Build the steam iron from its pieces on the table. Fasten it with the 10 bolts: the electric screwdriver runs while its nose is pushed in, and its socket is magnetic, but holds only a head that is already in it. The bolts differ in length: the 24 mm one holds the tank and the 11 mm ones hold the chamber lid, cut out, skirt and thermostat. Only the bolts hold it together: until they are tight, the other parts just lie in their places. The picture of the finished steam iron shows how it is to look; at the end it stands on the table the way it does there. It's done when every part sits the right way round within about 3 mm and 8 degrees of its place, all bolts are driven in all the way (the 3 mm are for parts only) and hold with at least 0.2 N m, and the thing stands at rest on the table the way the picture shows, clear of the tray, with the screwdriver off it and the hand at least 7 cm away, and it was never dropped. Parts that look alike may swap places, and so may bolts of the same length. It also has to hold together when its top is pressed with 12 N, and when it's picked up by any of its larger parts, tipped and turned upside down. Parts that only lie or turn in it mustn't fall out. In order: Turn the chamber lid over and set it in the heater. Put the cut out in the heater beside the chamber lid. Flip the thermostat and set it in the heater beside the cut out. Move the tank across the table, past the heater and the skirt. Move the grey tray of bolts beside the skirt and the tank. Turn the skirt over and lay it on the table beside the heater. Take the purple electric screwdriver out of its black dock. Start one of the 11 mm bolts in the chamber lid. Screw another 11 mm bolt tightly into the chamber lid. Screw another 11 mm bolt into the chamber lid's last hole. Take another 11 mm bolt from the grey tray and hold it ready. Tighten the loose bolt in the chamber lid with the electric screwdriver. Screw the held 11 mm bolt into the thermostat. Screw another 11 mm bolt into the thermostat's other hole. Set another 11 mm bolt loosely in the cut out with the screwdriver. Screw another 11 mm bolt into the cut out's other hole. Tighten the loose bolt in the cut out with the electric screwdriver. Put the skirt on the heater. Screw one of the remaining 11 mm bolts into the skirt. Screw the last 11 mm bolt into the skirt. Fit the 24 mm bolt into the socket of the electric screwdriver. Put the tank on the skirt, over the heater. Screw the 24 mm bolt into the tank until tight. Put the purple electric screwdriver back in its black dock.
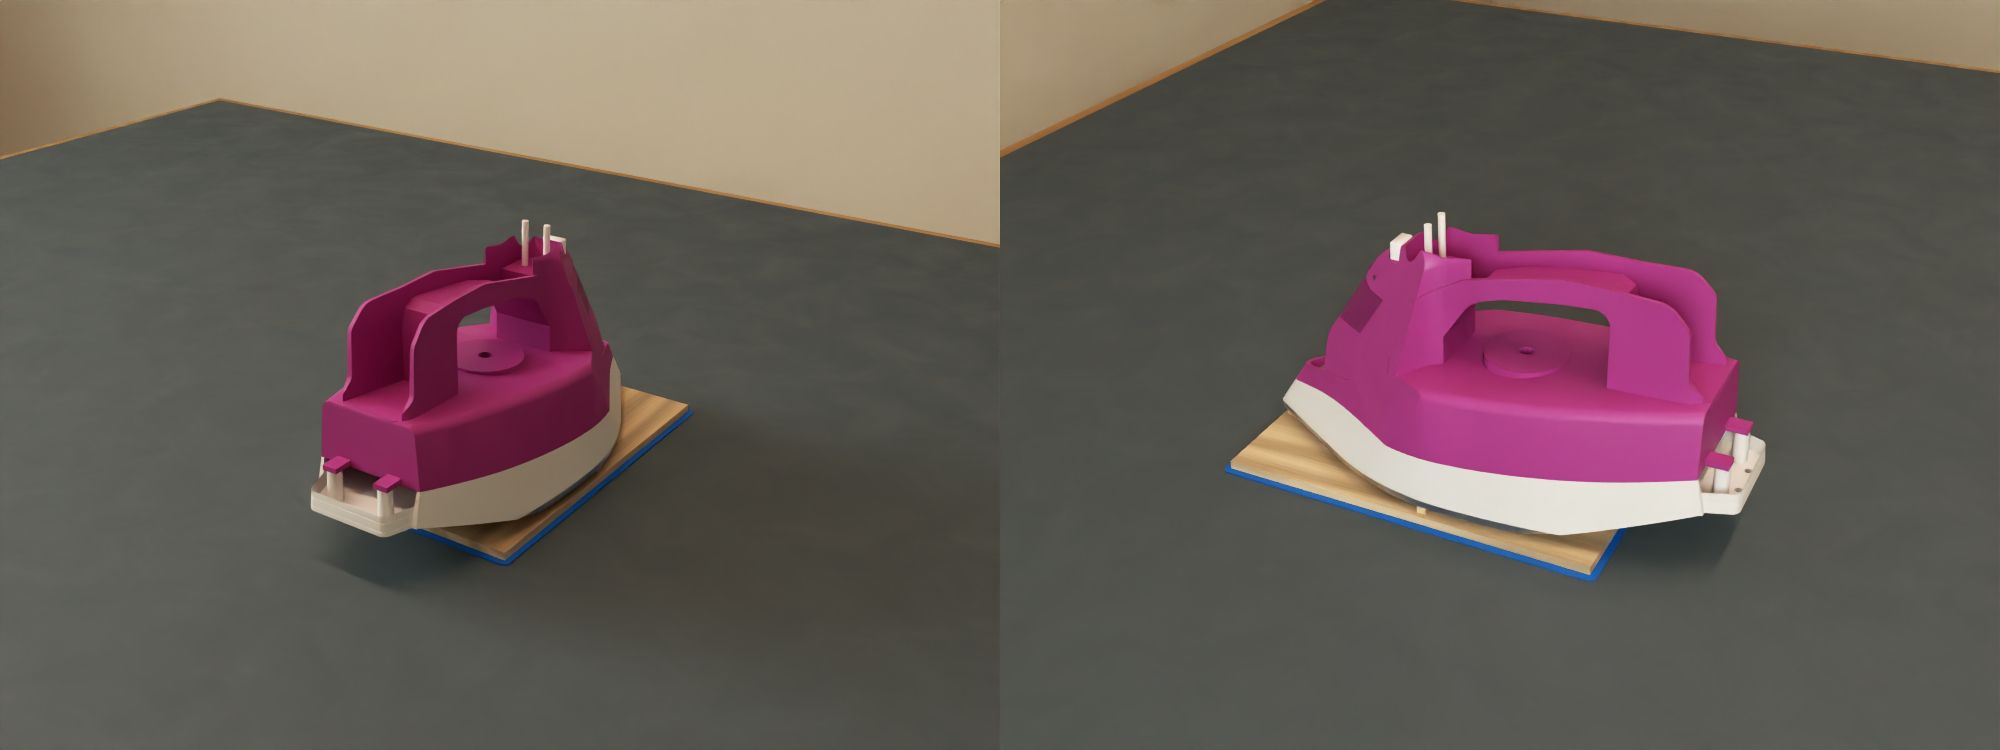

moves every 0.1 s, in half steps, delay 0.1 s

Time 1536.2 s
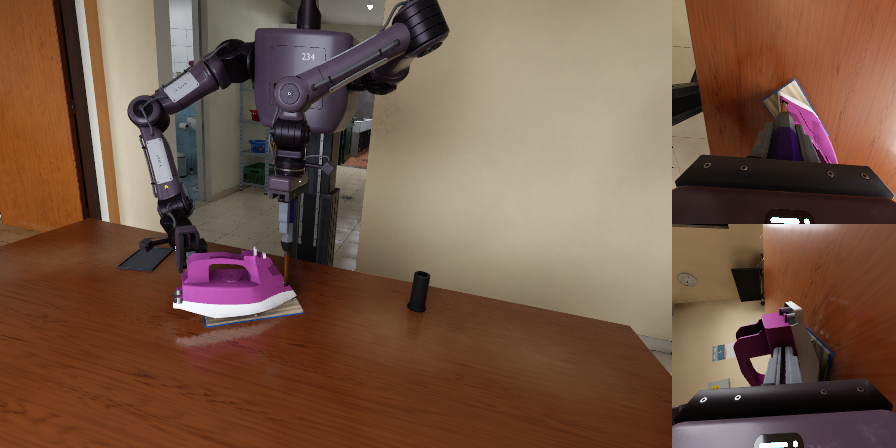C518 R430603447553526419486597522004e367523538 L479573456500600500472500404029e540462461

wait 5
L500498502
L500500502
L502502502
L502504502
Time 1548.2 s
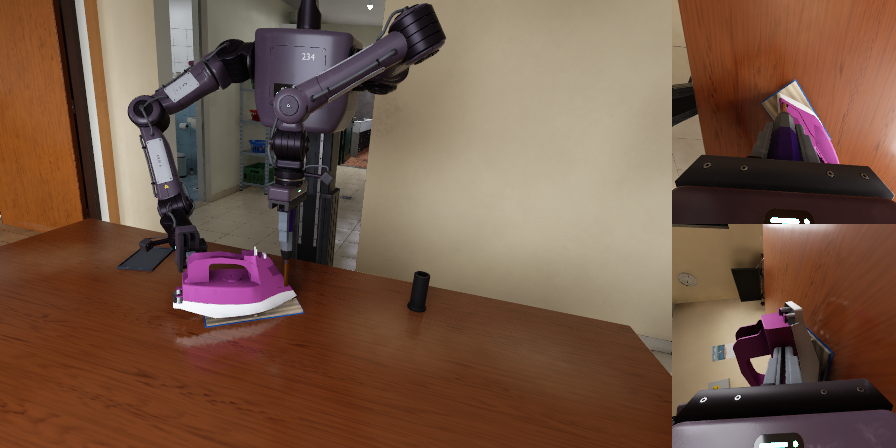C518 R430603447553526419486597522004e367523537 L479579455501600500472500404029e539466460

hold
hold
hold
hold
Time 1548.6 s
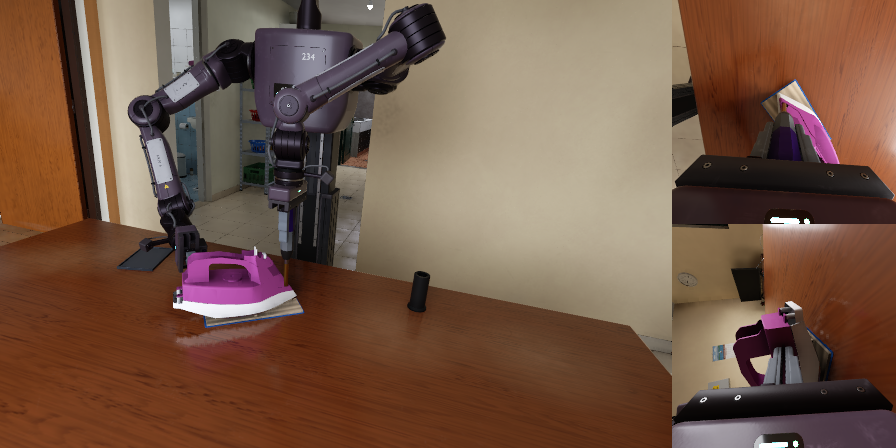C518 R430603447553526419486597522004e367523538 L479579455501600500472500404029e539466460

hold
hold
hold
hold
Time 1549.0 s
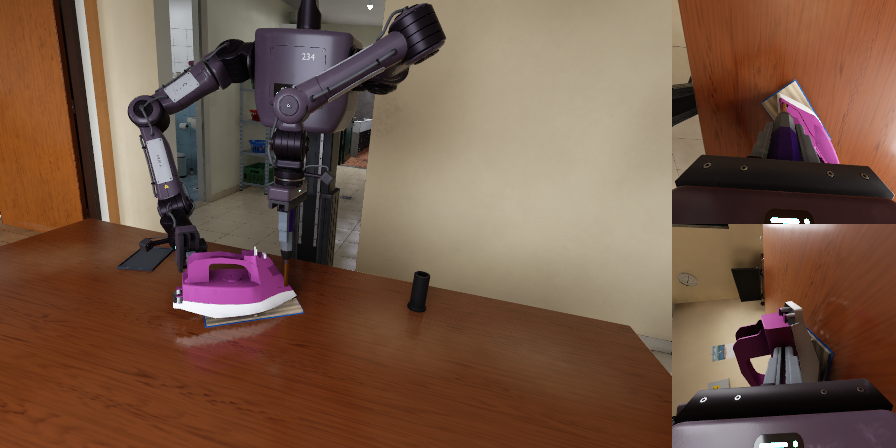C518 R430603447553526419486597522004e367523538 L479579455501600500472500404029e539466460

hold
hold
hold
hold
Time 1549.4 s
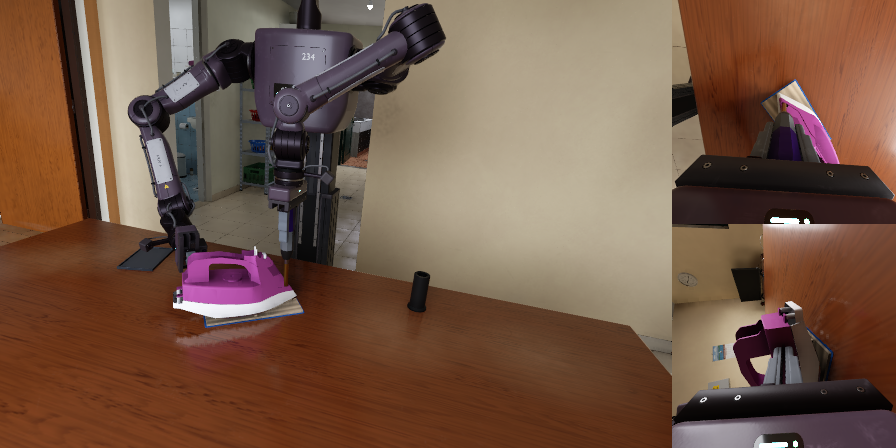C518 R430603447553526419486597522004e367523538 L479579455501600500472500404029e539466460

hold
hold
hold
hold
